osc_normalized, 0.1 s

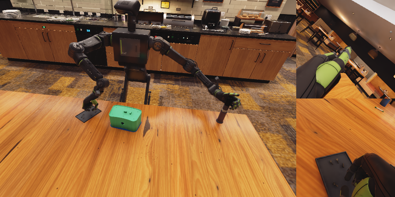R 548 -175 24, 17 9 -98, 22 -97 -5, 2, tips 17 34 106, 19 60 108, 6 43 74, -10 40 66, -21 39 60. L 506 695 185, 94 -35 2, -34 -92 -20, 0, tips 64 -96 80, 23 -80 105, 5 -84 111, -13 -79 106, -31 -68 91. Base. Camera 1303 288 748, -80 -8 -59, -13 99 5

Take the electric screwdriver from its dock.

[0.000, 0.000, 0.000, 0.000, 0.000, 0.000, 0.95, 0.000, 0.000, 0.000, 0.000, 0.000, 0.000, 0.000, 0.000, 0.000, 0.000, 0.000, 0.000, 0.000, 0.000, 0.000, -0.007, -0.005, -0.006, 0.000, 0.000, 0.000, 1.00, 0.000, 0.000, 0.000, 0.000, 0.000, 0.000, 0.000, 0.000, 0.000, 0.000, 0.000, 0.000, 0.000, 0.000, 0.000, 0.000, 0.000, 0.000]
